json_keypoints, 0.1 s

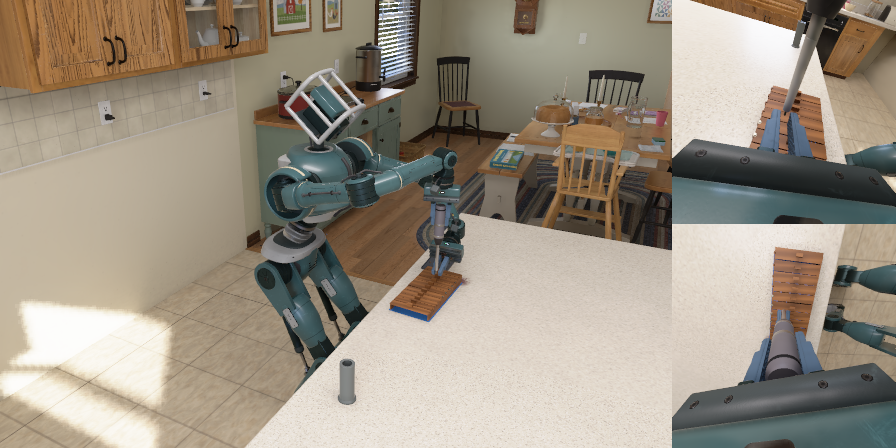R 495 -25 285, 0 0 -100, -96 -29 0, 33. L 495 -12 100, 3 -93 -37, -100 -3 0, 12. Base. Camera 1035 -1652 985, -45 80 -39, 87 49 0
{"right": {"points": [494.9, -24.7, 404.7, 519.8, -17.0, 284.6, 469.6, -32.4, 284.7]}, "left": {"points": [491.5, 99.2, 144.7, 478.6, -12.5, 99.8, 510.5, -11.6, 99.7]}, "base": [0.0, 0.0, 0.000]}

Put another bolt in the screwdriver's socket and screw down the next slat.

{"right": {"points": [494.5, -30.0, 405.7, 503.9, -27.1, 285.7, 484.7, -33.0, 285.7]}, "left": {"points": [489.7, 104.7, 147.7, 477.7, -6.7, 101.9, 509.5, -5.5, 101.7]}, "base": [0.0, -0.2, 0.000]}
